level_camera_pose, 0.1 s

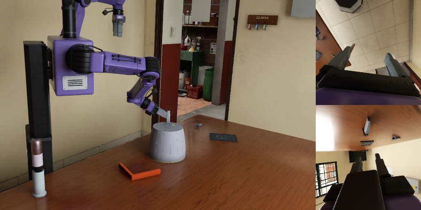R 70 505 1683, 88 48 1, -7 9 99, 38. L -252 97 2070, 0 100 0, -39 0 92, 94. Base. Camera 619, 1 26 97, 100 -4 0
R517626671588548501493509599038 L437524767500600500461500592094 B500500500

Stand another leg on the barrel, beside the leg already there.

R516631673587547484512512599038 L437524768
